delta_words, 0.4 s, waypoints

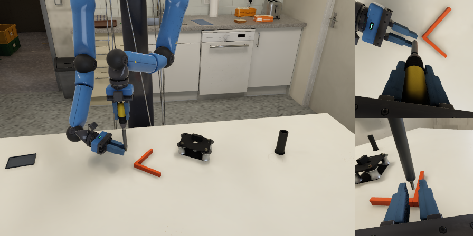R -224 714 993, 94 19 -27, -27 1 -96, 20. L -212 549 988, 1 100 -8, 100 -1 0, 30. Base. Camera 802, 0 49 87, 100 -1 0

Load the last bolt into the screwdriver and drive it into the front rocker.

R left 30 up 15 away 1 tipaway 0 L right 1 up 1 away 1 tipaway 0 close 30
